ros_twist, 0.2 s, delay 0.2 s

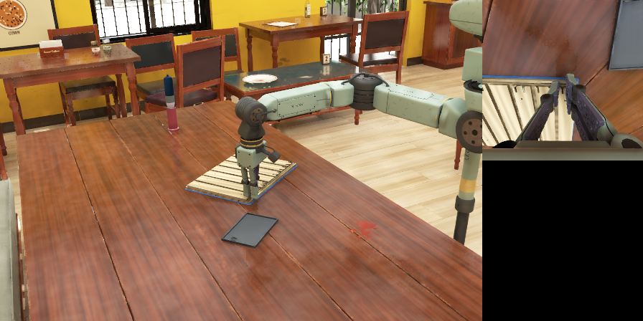R 697 -372 34, -1 -6 -100, 81 58 -4, 11. Base. Camera 1226 835 690, -35 -85 -39, -92 40 -5

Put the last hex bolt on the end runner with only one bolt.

twist: {linear: {x: 0.024, y: 0.038, z: 0.031}, angular: {x: 0.06, y: 0.01, z: -0.66}}
gripper: {position: 0.011}
cmd_vel: {linear: {x: 0.000, y: 0.000}, angular: {z: 0.00}}
